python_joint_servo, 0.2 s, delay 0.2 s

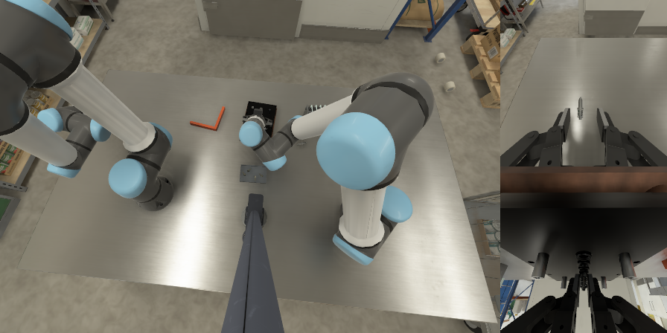R joints 51 30 123 182 127 47, 429 18 67, 71 -7 -70, 10 100 0, 11. L joints -81 9 150 167 46 103, 412 699 66, 71 0 -71, 0 -100 0, 40. Camera -104 6 838, 36 4 -93, 10 -100 0
right.servo_j([0.894, 0.515, 2.147, 3.177, 2.225, 0.816])
right.gripper.move(0.011)
left.servo_j([-1.409, 0.149, 2.615, 2.923, 0.797, 1.796])
left.gripper.move(0.040)

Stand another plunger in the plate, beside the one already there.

right.servo_j([0.894, 0.525, 2.149, 3.191, 2.225, 0.815])
right.gripper.move(0.000)
